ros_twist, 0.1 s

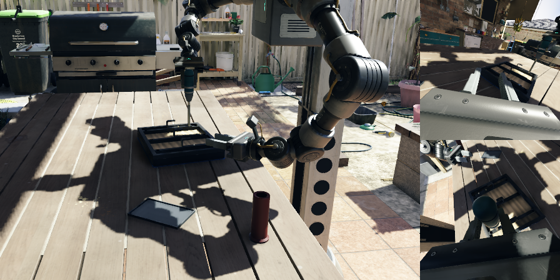R 381 -78 212, 2 77 -64, 100 -3 0, 36. L 312 323 131, 81 -58 -2, -58 -81 1, 40. Base. Camera 407 1458 543, -7 -94 -34, -100 7 2

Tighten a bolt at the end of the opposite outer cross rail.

right_twist: {linear: {x: -0.005, y: 0.001, z: -0.002}, angular: {x: 0.00, y: 0.00, z: 0.00}}
right_gripper: {position: 0.026}
left_twist: {linear: {x: 0.000, y: 0.000, z: 0.000}, angular: {x: 0.00, y: 0.00, z: 0.00}}
left_gripper: {position: 0.041}
cmd_vel: {linear: {x: 0.000, y: 0.000}, angular: {z: 0.00}}
